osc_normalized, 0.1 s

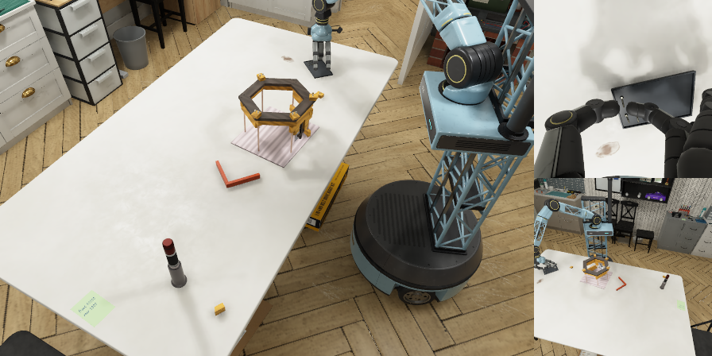R 567 -581 29, 0 2 -100, -16 99 2, 9, tips 0 -17 158, 30 125 157, 0 15 160, -30 124 157. Base. Camera 581 1306 1154, 9 -67 -73, -99 -13 0

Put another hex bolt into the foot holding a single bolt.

[-0.004, 0.001, -0.019, 0.000, 0.000, 0.000, 0.88, 0.000, 0.000, 0.000, 0.000, 0.000, 0.000, 0.000, 0.000, 0.000, 0.000, 0.000, 0.000, 0.000, 0.000, 0.000]
